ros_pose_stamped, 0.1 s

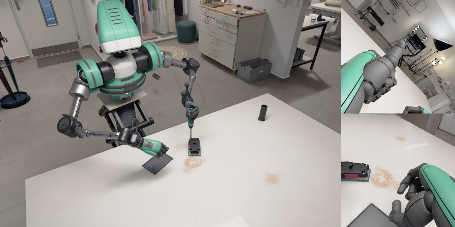R 553 -80 876, -12 48 -87, 85 50 16, 4, tips 18 33 107, 18 61 108, 7 44 74, -10 40 66, -21 39 60. L 532 96 1005, 34 -94 0, -94 -34 -3, 0, tips 66 -95 80, 22 -37 66, 5 -35 67, -11 -29 61, -27 -37 70. Base. Camera 1316 -553 1738, -67 47 -58, 60 80 -4
right_pose: {position: {x: 0.5531, y: -0.0797, z: 0.8761}, orientation: {x: -0.464, y: -0.847, z: -0.190, w: 0.175}}
right_gripper: {position: 0.0042}
right_thumb: {thumb_x: 0.0179, thumb_y: 0.0333, thumb_z: 0.1066}
right_index: {index_x: 0.0180, index_y: 0.0612, index_z: 0.1080}
right_middle: {middle_x: 0.0065, middle_y: 0.0439, middle_z: 0.0744}
right_ring: {ring_x: -0.0101, ring_y: 0.0399, ring_z: 0.0660}
right_little: {little_x: -0.0209, little_y: 0.0388, little_z: 0.0595}
left_pose: {position: {x: 0.5319, y: 0.0959, z: 1.0045}, orientation: {x: 0.572, y: -0.414, z: 0.586, w: 0.398}}
left_gripper: {position: 0.0000}
left_thumb: {thumb_x: 0.0657, thumb_y: -0.0945, thumb_z: 0.0796}
left_index: {index_x: 0.0218, index_y: -0.0367, index_z: 0.0661}
left_middle: {middle_x: 0.0048, middle_y: -0.0348, middle_z: 0.0673}
left_ring: {ring_x: -0.0111, ring_y: -0.0293, ring_z: 0.0614}
left_little: {little_x: -0.0273, little_y: -0.0371, little_z: 0.0695}
base: {forward: 0.0000, left: 0.0000, turn_left: 0.000}

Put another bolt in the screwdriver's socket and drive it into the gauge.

right_pose: {position: {x: 0.5528, y: -0.0798, z: 0.8763}, orientation: {x: -0.465, y: -0.847, z: -0.190, w: 0.174}}
right_gripper: {position: 0.0041}
right_thumb: {thumb_x: 0.0178, thumb_y: 0.0333, thumb_z: 0.1070}
right_index: {index_x: 0.0186, index_y: 0.0609, index_z: 0.1081}
right_middle: {middle_x: 0.0065, middle_y: 0.0440, middle_z: 0.0746}
right_ring: {ring_x: -0.0102, ring_y: 0.0399, ring_z: 0.0659}
right_little: {little_x: -0.0207, little_y: 0.0387, little_z: 0.0596}
left_pose: {position: {x: 0.5312, y: 0.0956, z: 1.0011}, orientation: {x: 0.574, y: -0.414, z: 0.584, w: 0.397}}
left_thumb: {thumb_x: 0.0642, thumb_y: -0.0953, thumb_z: 0.0798}
left_index: {index_x: 0.0217, index_y: -0.0392, index_z: 0.0623}
left_middle: {middle_x: 0.0056, middle_y: -0.0373, middle_z: 0.0632}
left_ring: {ring_x: -0.0111, ring_y: -0.0319, ring_z: 0.0575}
left_little: {little_x: -0.0273, little_y: -0.0373, little_z: 0.0680}
